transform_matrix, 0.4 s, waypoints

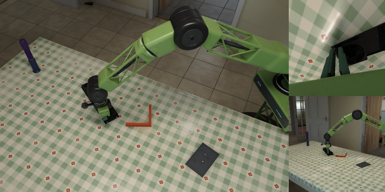R 1048 -31 24, -1 0 -100, 19 -98 -1, 11. Base. Camera 978 693 1084, -12 -61 -78, -98 19 0
matrix: 0.982 0.190 -0.007 1.048 0.190 -0.982 0.004 -0.031 -0.007 -0.005 -1.000 0.024; gripper: 0.011
base: 0.000 0.000 0.000

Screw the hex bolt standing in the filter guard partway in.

matrix: 0.982 0.190 -0.008 1.048 0.190 -0.982 0.004 -0.032 -0.007 -0.005 -1.000 0.027
